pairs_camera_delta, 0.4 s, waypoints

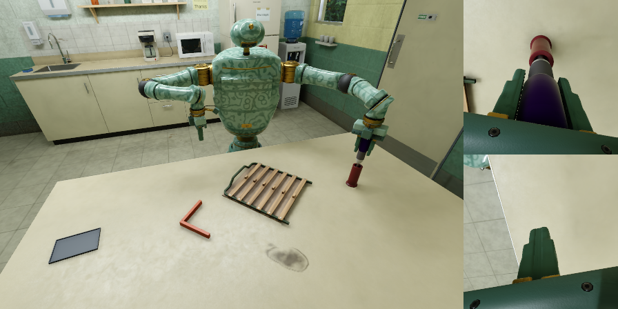R -149 -81 1074, 3 83 55, 33 51 -79, 0. L 541 -16 917, 4 83 56, 76 34 -56, 37. Base. Camera 692, -3 -83 -55

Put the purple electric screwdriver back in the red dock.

R: position x=-1 y=+0 z=+0 rotation rx=+0.4 ry=+0.1 rz=-0.1 | L: position x=-1 y=+4 z=+4 rotation rx=+0.3 ry=+0.0 rz=-0.2 grip=-11 | base forward=+0 left=+0 turn_left=+0.1
